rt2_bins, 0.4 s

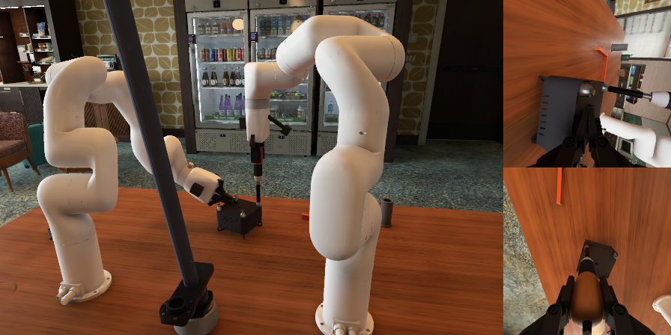R 452 -61 267, 1 1 -100, -100 9 -1, 34. L 449 51 99, -4 -89 -46, -2 -46 89, 4. Camera -569 -264 582, 92 20 -33, 21 -98 -2

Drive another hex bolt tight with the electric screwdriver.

0 122 131 138 128 128 133 255 128 128 128 128 128 128 239
